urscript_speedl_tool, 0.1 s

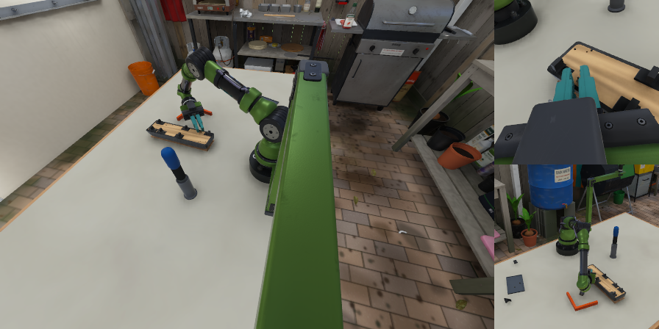R -213 479 587, 41 35 -84, -90 0 -44, 11. Camera 540, 0 78 62, 100 0 0

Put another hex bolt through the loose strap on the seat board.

speedl(in_tool([0.000, 0.000, 0.000, 0.00, 0.00, 0.00]), a=5)
rq_move(225)
